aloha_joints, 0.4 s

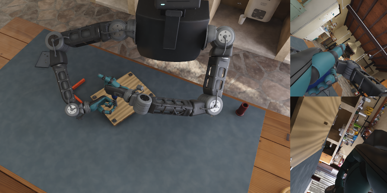R joints 38 80 -71 103 -23 84 -21, 326 -248 130, 23 95 -20, -97 24 4, 0, tips 18 39 106, 19 51 108, 7 43 67, -10 41 60. L joints 48 1 -66 95 120 -44 26, 257 -268 349, -91 -41 5, -41 91 -4, 0, tips 65 -96 79, 22 -33 66, 5 -34 70, -11 -31 67. Torso joints 311. Base. Camera 896 -21 1172, -54 -6 -84, -12 99 0
[0.843, 0.025, -1.151, 1.666, 2.102, -0.770, 0.457, 0.00, 0.065, -0.096, 0.079, 0.022, -0.033, 0.066, 0.005, -0.034, 0.070, -0.011, -0.031, 0.067, 0.662, 1.394, -1.248, 1.797, -0.403, 1.458, -0.359, 0.00, 0.018, 0.039, 0.106, 0.019, 0.051, 0.108, 0.007, 0.043, 0.067, -0.010, 0.041, 0.060, 0.311, 0.000, 0.000, 0.000]

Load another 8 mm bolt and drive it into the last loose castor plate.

[0.846, 0.035, -1.154, 1.684, 2.097, -0.765, 0.466, 0.00, 0.064, -0.096, 0.079, 0.022, -0.035, 0.062, 0.005, -0.037, 0.064, -0.011, -0.033, 0.063, 0.662, 1.393, -1.247, 1.797, -0.403, 1.459, -0.359, 0.00, 0.018, 0.041, 0.105, 0.019, 0.049, 0.106, 0.007, 0.043, 0.067, -0.010, 0.041, 0.060, 0.311, 0.000, 0.000, 0.000]
